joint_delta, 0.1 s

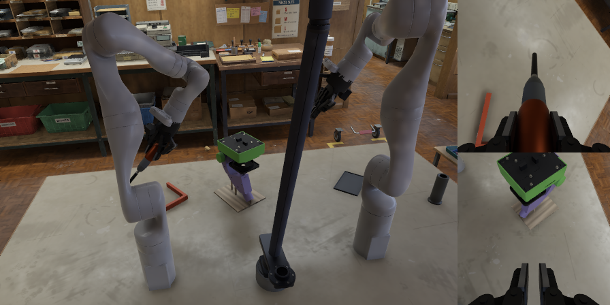R joints -74 -5 -55 108 -36 83 106, 356 -231 361, 9 52 -85, 98 -18 0, 11. L joints -13 27 -53 107 44 86 165, 401 334 243, -2 54 -84, 66 64 39, 34. Camera -644 199 813, 86 -11 -50, -14 -99 -3

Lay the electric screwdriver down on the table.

R500501499500501500499500 L498552532542553500516466
